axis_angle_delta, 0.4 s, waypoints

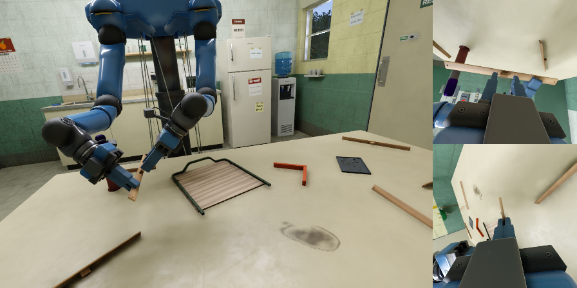R 690 -109 147, 25 69 -68, 0 -70 -71, 3. L 609 -76 168, 0 -71 -71, 100 0 0, 32. Base. Camera 1201 37 412, -93 16 -33, 19 98 -8

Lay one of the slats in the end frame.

right position: 0.0 0.0 0.0; gripper: 0.0
left position: -0.1 -1.6 -1.6; rotation: -0.07 0.86 0.51 1.0
